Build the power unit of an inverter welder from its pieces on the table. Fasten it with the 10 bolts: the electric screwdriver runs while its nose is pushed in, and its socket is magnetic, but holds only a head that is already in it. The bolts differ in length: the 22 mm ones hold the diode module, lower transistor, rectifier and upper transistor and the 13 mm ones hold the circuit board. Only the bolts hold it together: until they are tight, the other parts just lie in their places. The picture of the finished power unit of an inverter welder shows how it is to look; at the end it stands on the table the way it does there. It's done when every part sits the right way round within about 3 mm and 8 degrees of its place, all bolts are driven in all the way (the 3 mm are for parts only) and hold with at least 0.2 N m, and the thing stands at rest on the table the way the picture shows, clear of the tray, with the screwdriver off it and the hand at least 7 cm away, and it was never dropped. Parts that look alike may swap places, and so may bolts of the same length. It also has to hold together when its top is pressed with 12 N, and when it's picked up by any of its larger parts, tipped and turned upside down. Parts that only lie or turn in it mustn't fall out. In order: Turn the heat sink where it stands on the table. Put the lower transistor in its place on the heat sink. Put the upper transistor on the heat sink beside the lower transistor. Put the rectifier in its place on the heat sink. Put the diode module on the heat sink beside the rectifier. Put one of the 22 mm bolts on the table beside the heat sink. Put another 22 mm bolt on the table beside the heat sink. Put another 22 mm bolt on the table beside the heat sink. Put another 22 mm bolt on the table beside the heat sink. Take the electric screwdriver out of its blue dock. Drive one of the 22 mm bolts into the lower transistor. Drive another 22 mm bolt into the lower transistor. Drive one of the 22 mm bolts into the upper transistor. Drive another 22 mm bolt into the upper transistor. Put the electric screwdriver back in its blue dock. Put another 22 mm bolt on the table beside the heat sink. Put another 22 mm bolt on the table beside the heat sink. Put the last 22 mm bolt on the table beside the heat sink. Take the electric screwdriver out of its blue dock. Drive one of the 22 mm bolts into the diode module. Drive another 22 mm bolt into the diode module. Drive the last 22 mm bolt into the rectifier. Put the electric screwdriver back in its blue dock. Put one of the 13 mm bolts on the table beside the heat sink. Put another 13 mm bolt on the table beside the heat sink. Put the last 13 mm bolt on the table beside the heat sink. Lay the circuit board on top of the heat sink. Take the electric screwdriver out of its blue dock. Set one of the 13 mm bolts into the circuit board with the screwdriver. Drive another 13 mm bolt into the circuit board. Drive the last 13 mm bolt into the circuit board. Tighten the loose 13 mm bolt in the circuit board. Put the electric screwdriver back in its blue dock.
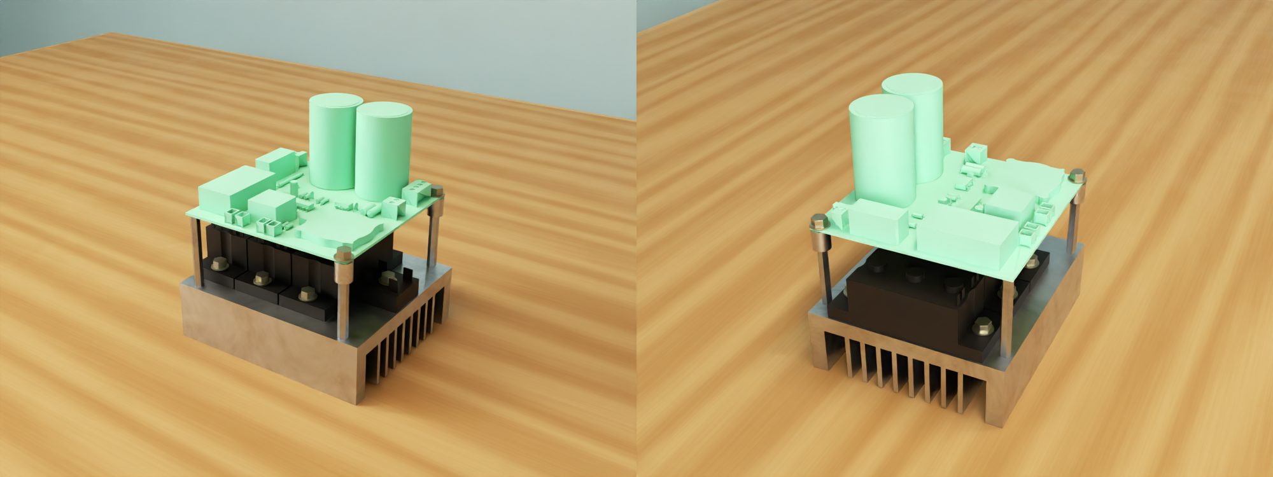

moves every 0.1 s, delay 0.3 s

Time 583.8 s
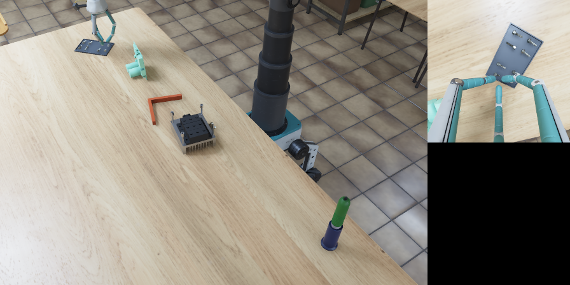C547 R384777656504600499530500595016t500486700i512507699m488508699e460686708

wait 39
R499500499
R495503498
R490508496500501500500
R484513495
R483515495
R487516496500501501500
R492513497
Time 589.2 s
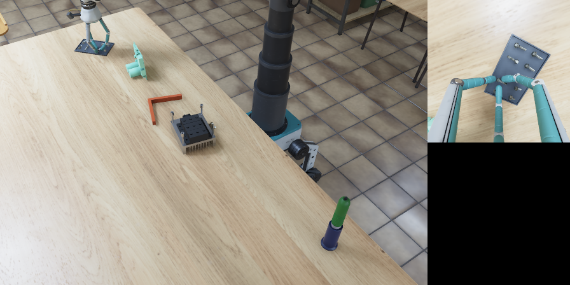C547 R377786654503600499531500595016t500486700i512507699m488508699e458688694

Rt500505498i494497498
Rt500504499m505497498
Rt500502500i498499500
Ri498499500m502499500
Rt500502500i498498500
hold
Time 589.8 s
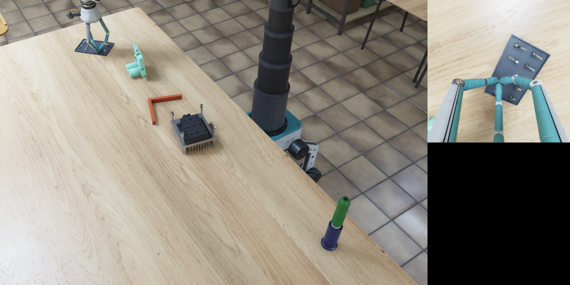C547 R377786654503600499532500595005t500491698i507505697m493504697e458688694

R502499501t500503499i497498499m502498499
R503499502m503498499
Rt500503499
R503499502
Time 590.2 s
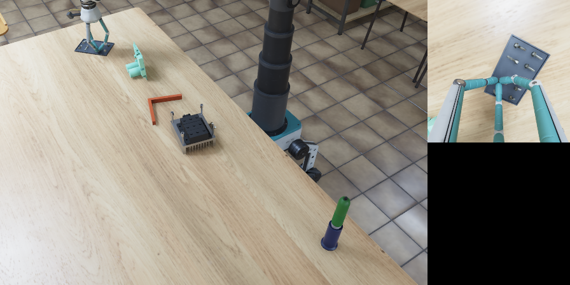C547 R377786654503600499532500595003t500491699i507504698m494504698e458688694

R502500502
hold
R502501500i497498499
R502502500
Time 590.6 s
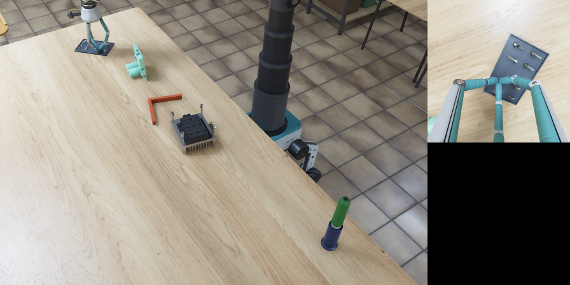C547 R377786655503600499532500595002t500492698i506504698m494503698e458688695

Rt500501500i499499500m501499500
R502503500t500501500i500499500m500499500
R502504499t500499500i501500500m499500500
Rt500499500i502501500m498501500
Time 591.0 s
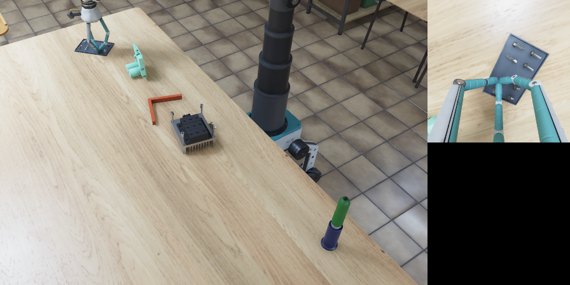C547 R377786655503600499532500595002t500492698i506504698m494504698e458688695

Rt500499500i502501500m498501500
R502500500
Rt500499500
hold
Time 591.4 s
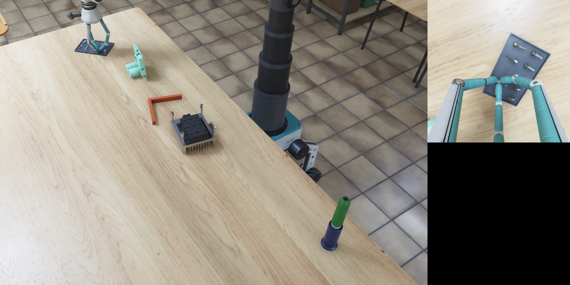C547 R377787655503600499532500595007t500490699i508506698m492505698e458688694

hold
Rt500499500
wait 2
Rt500496501i502501501m498501501
Rt500498501i501500501m499501501
Rt500502500i497498499m503498499
hold
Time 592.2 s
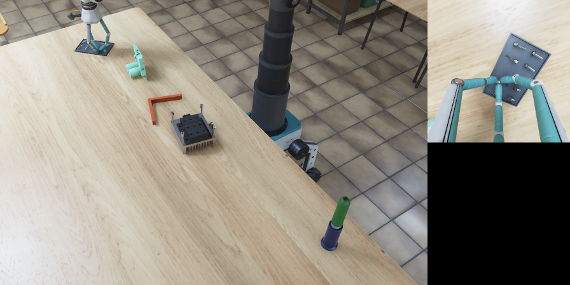C547 R377787655503600499532500595008t500489698i509506698m491505698e458688694

R502500500m504498499
R502500500
Rt500502499i497498499
hold
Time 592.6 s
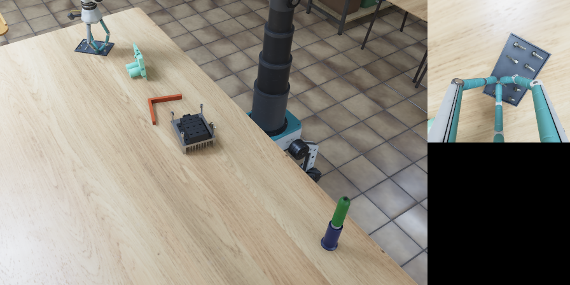C547 R377787655503600499532500595007t500489698i508505698m492505698e458688694

hold
Rt500502500
hold
Rm502498499
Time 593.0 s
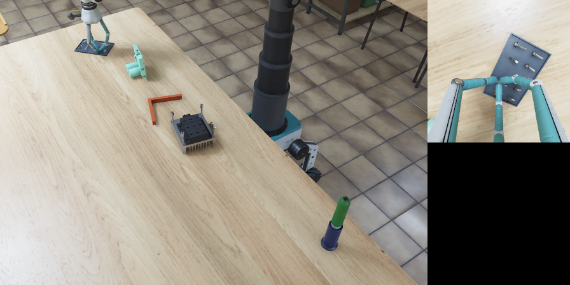C547 R377787655503600499532500595006t500489698i508505698m493505698e458688694

hold
hold
hold
Rm503498499
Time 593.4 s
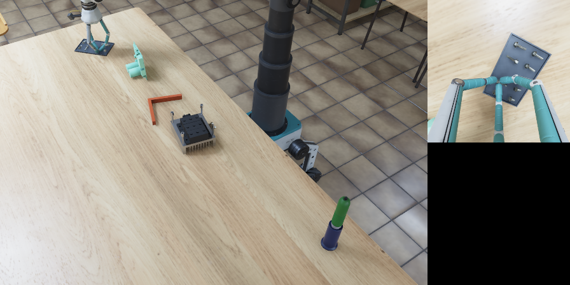C547 R377787655503600499532500595006t500489698i508505698m493505698e458688694

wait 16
R502498501
R502495501
R502489501
R503481499500499500500
R505473496500498500500i498499500
R510466492500496500500e497491517
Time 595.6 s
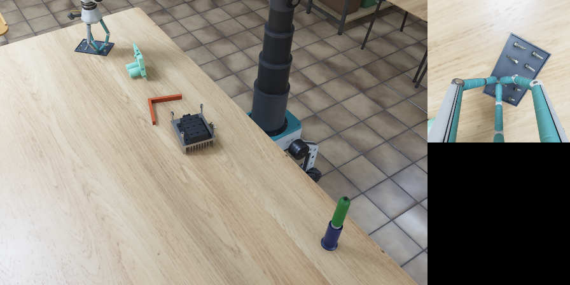C547 R377787655503600499532500595006t500489699i508505698m493504698e458688694

R516460487500493501500
R524457480500490501500i497498499
R531456474500486501500
R536456470500484501500
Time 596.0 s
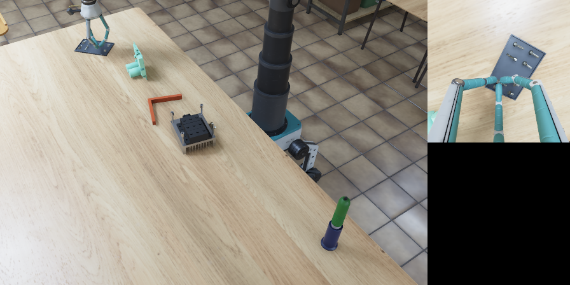C547 R378780654503600499530500596007t500489699i508505698m493504698e458687699

R538457468500482501500
R541461466500482501500
R542466465500481501500e499494505
R545473462500480501500
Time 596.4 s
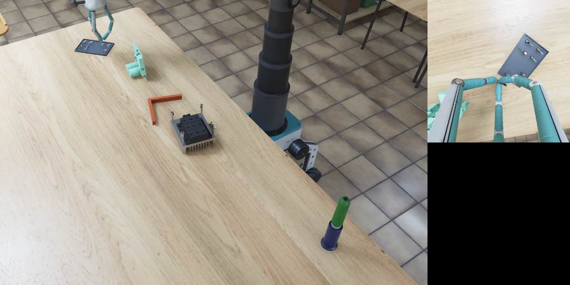C547 R387766646501600499516500599006t500489699i508505698m493504698e458684707

R547481460500478501500m502498499
R549488458500478502500
R551493456500477502500
R552496456500477502500e500508485
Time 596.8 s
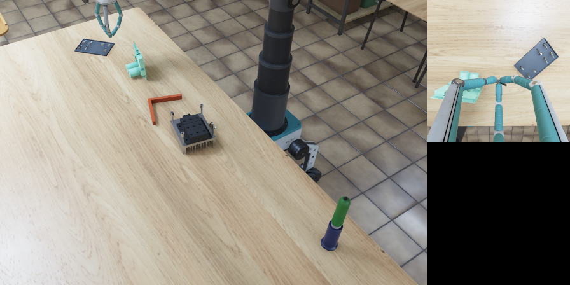C547 R400754635499600499494501600006t500489699i508505698m493504698e458683709

R552498456500476502500
R551498455500476502500
R551498455501476502500
R551499455501477503500
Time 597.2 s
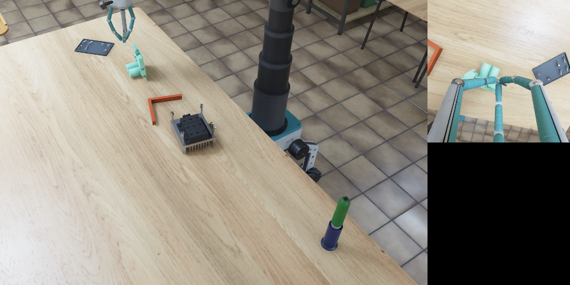C547 R416752620497600499468500595006t500489699i508505698m493504698e459685705

R551500456501477503500e501508469
R551501456501477503500
R551501456501476503500
R552502456501476503500
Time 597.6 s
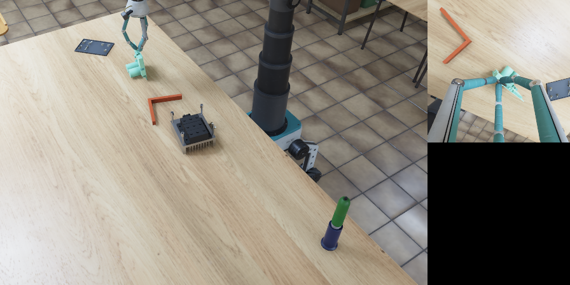C547 R433751605494600499443498582006t500489699i508505698m493504698e459689696

R551503456502477503500e504506460
R552504457502477503500
R551504457502477503500i498498499
R551504457502477503500
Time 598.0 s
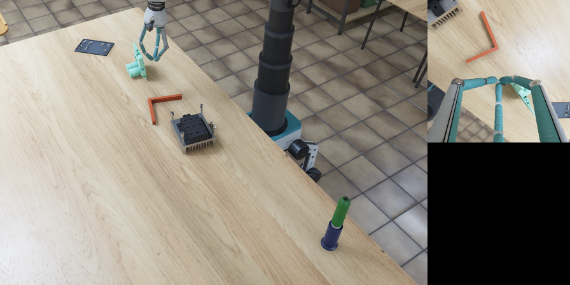C547 R449752590491600498423494564006t500489699i507505698m493504698e460692684

R551505457502477504500t500503499e510501454
R552504456502476504500
R552504456502476504500
R552504456502477504500
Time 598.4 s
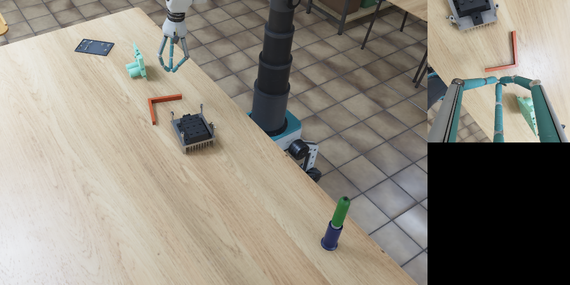C547 R466754576488599498409490541006t500489699i508504698m493504698e462694669

R551505457502477504500e519495451
R551505457503477504500
R551504457503477504500
R549505458503478503500
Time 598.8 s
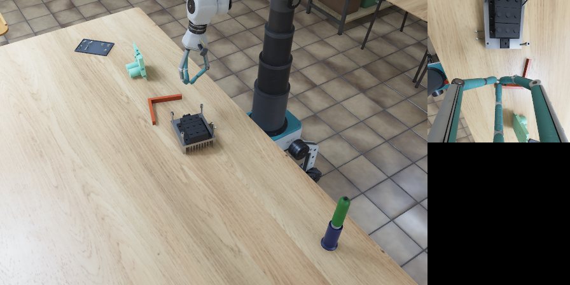C547 R482756561484599497402485514006t500489698i508504698m493504698e467694652

R546509460502479503500e527491456
R540517466502481503500
R532525473502485503500
R523530481501489502500
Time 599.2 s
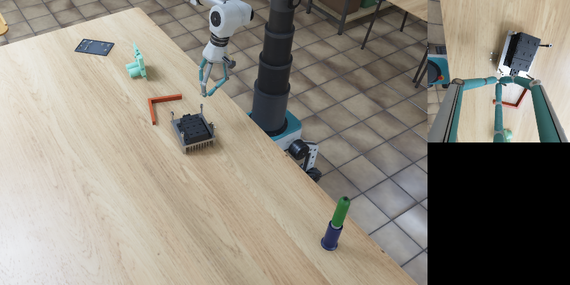C547 R498758546480598497403480488006t500489698i508504698m493504698e475692635

R515533488m502499500
R508530494500496500500
R504524498
R502515499
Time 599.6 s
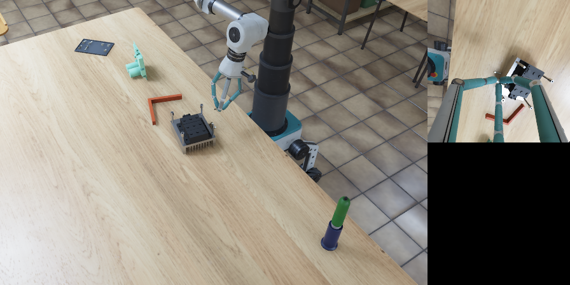C547 R509765536478597496408478469006t500489698i508504698m493504698e484691624

R501507500499500500500
Rm502498499
hold
hold
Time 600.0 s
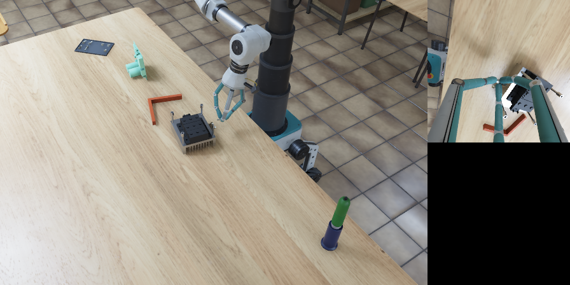C547 R511774535478597495409478466006t500489698i508504698m493504699e488693623

hold
hold
hold
hold
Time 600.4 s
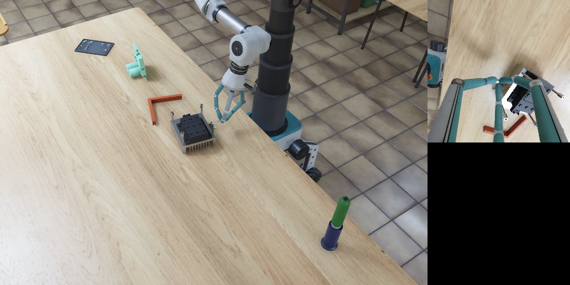C547 R511775535478597495409478466006t500489698i508504698m493504698e488694623

hold
hold
hold
Rt500502500
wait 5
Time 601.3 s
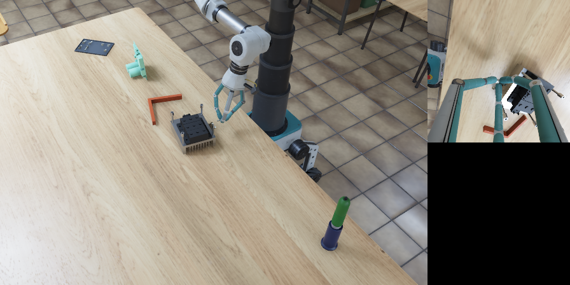C547 R511775535478597495409478466006t500489699i508504698m493504698e488694623

hold
hold
hold
hold
hold
Rt500503499
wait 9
Rm503499499
hold
Ri498497499
Rm502498499
